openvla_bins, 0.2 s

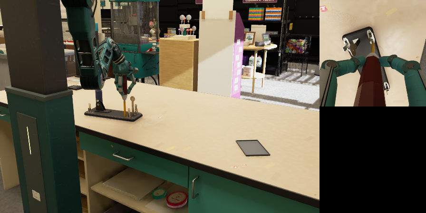R -183 -74 1626, 0 96 30, -94 10 -32, 24, tips 0 -23 151, 18 10 151, -15 9 152. Base. Camera 543, -1 -96 -28

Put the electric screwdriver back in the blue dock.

128 118 125 128 128 128 16 128 128 128 128 128 128 128 128 128 128 128 128
